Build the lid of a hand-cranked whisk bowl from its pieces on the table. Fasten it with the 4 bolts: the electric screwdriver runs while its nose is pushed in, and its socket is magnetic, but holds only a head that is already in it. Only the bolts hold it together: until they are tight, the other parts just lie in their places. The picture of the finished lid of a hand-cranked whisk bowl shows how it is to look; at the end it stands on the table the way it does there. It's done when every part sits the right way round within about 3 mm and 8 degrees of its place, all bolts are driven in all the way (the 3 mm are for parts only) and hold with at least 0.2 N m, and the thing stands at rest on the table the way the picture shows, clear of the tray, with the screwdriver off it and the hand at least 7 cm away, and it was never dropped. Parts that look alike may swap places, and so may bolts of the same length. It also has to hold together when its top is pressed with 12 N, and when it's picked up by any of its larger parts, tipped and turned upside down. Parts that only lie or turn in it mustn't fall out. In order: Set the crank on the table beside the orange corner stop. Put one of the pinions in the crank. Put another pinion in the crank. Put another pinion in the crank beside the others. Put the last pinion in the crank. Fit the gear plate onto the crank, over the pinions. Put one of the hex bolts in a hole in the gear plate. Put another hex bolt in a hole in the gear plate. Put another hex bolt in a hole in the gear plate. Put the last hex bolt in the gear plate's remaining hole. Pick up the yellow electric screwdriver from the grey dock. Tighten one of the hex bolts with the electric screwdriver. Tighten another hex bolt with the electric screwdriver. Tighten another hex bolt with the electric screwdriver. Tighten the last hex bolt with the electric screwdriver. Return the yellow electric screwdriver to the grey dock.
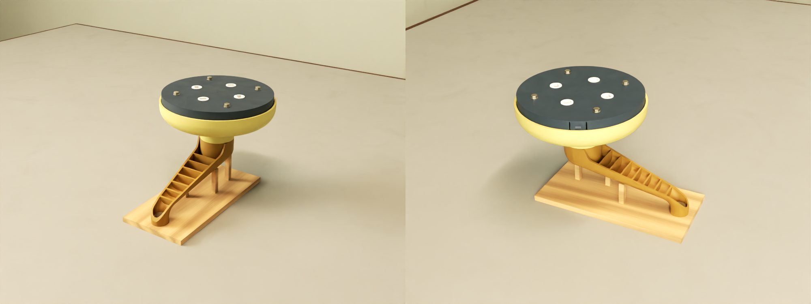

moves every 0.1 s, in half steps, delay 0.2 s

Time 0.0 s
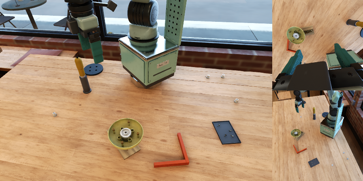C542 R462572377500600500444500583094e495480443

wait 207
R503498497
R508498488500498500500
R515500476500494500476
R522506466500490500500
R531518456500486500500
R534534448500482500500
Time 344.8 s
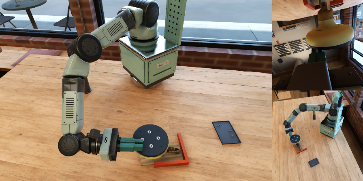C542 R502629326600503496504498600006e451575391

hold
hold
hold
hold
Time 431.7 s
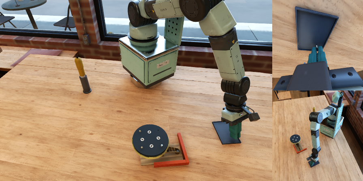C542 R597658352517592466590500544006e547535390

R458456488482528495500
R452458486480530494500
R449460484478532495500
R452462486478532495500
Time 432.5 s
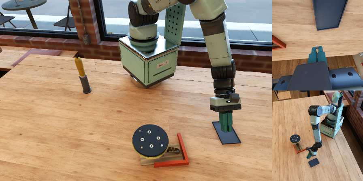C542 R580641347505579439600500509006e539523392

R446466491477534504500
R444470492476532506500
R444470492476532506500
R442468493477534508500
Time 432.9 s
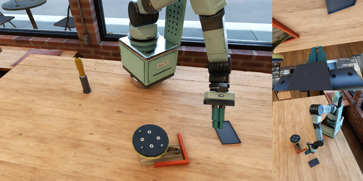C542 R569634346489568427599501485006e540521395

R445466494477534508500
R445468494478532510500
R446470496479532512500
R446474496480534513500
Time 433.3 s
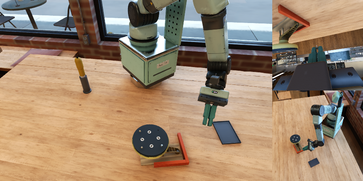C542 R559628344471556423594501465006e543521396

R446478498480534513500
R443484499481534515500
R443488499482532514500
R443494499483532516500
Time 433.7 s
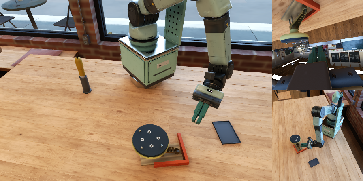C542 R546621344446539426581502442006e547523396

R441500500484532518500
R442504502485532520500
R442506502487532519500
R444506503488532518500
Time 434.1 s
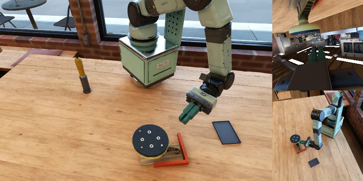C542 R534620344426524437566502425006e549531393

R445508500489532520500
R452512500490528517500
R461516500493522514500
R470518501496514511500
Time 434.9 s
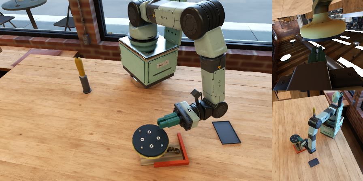C542 R516625344406498465535503406006e549550386

hold
hold
hold
hold
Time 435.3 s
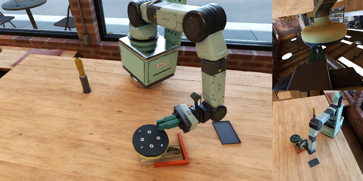C542 R515627344406497466534503406006e552553387

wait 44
R500502500
R503502501
R503504501
hold
hold
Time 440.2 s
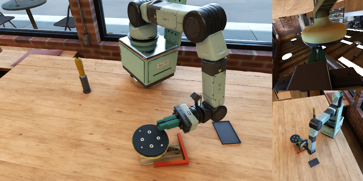C542 R516627344406497466534503406006e552553387

R500502500
hold
R500504500
hold
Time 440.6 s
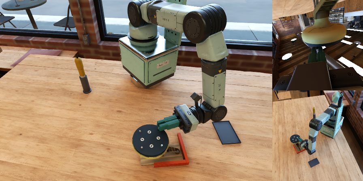C542 R516627344406497466534503406006e552553387

hold
R500502500
hold
R500502500
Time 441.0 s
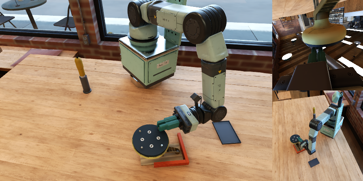C542 R516628344406497466534503406006e552554387

hold
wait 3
Re524500515
hold
R500500500
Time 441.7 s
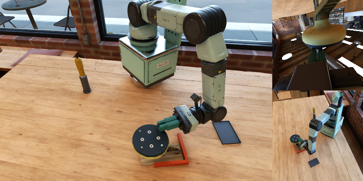C542 R516628344406497466534503406006e552554387

hold
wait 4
R497502499502500499500
hold
R500502500
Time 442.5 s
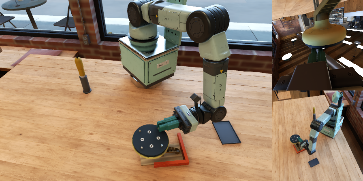C542 R516628344406497466534503406006e555554389

hold
R500502500
R500504500
hold
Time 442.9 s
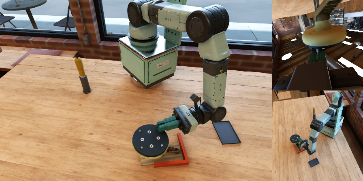C542 R516629344406498466534503406006e555554388

R500500500
hold
hold
hold
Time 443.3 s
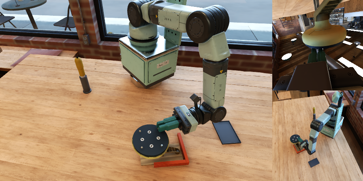C542 R516629344406497466534503406006e555554388

hold
hold
hold
hold
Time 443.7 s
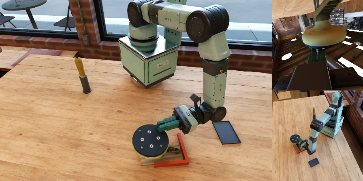C542 R516629344406498466534503406006e555554388

hold
hold
hold
hold
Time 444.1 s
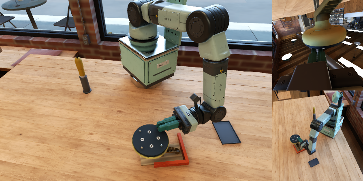C542 R516629344406498466534503406006e555554388

hold
R500498500
hold
R500496500
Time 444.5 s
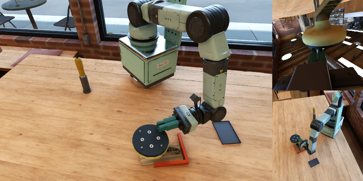C542 R516629344406498466534503406006e555554388

R500498500503500501500
R502500499505500502500
hold
hold
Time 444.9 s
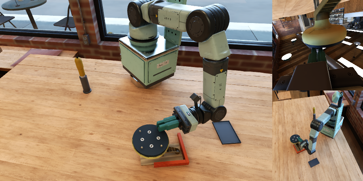C542 R516628344406498466534503406006e555553389

R500502500
hold
R500502500
R500502500
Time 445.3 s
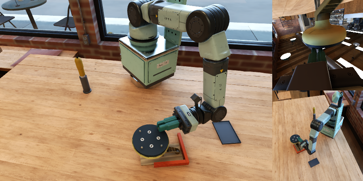C542 R516628344406498466534506406006e555554389

R500504500
hold
R500500500
hold
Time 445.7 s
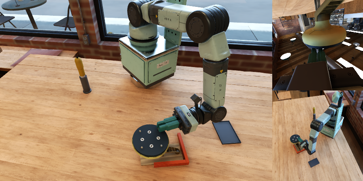C542 R516629344406497466534506406006e555554388

hold
hold
hold
hold
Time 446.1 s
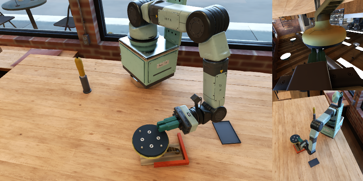C542 R516629344406497466534506406006e555554388

hold
hold
hold
hold
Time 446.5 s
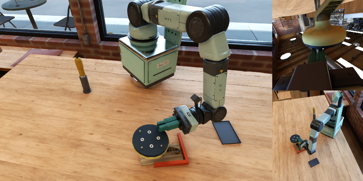C542 R516629344406498466534506406006e555554388

hold
hold
hold
hold
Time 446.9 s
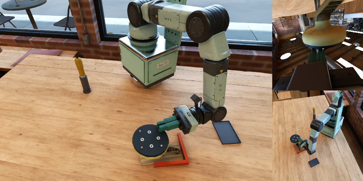C542 R516629344406498466534506406006e555554388

hold
hold
hold
hold
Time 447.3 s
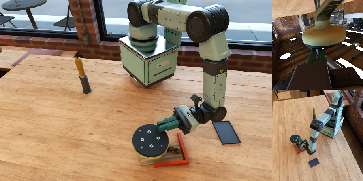C542 R516629344406498466534506406006e555554388

hold
hold
hold
R500498500
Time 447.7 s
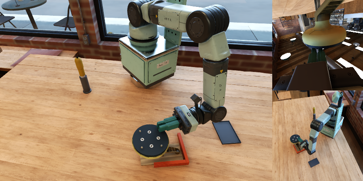C542 R516629344406498466534506406006e555554388

hold
R500498500
R500498500
R497498499
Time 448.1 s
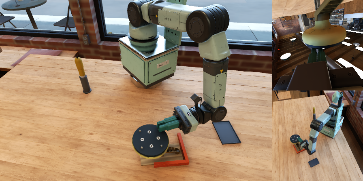C542 R516628344406498466534506406006e555554389

R497500499
hold
R500502500
R500504500
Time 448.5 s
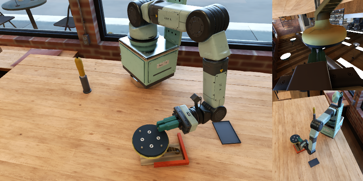C542 R515628344406498466534506406006e555553388

hold
R500502500
R500502500
hold
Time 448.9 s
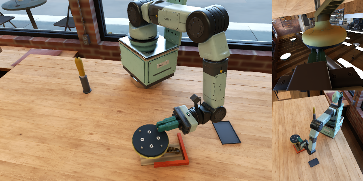C542 R515629344406498466534506406006e555554388

R500502500
R500502500
R500504500
hold
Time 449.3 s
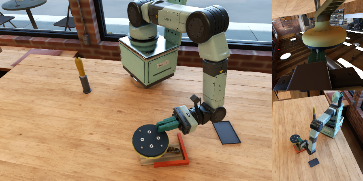C542 R515629344406498466534506406006e555554388

hold
hold
hold
hold
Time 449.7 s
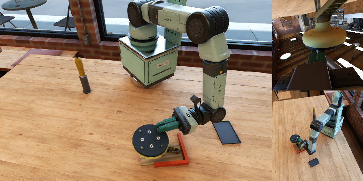C542 R515630344406498466534506406006e555555388

hold
Re524502515
hold
hold
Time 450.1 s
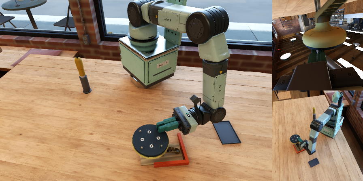C542 R515630344406498466534506406006e555555388

hold
hold
hold
R500500500500500500507
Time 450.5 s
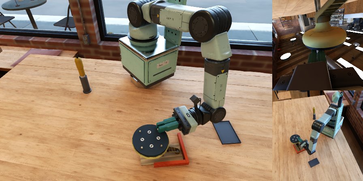C542 R515630344406498466534506406006e558555390

hold
hold
hold
hold
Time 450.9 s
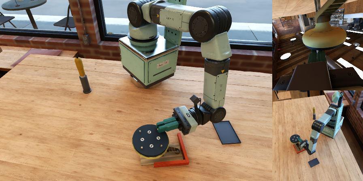C542 R515630344406498466534506406012e558555390

hold
hold
hold
hold
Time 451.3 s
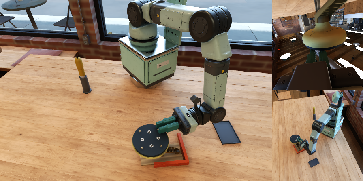C542 R515630344406498466534506406013e558555390

hold
hold
hold
hold
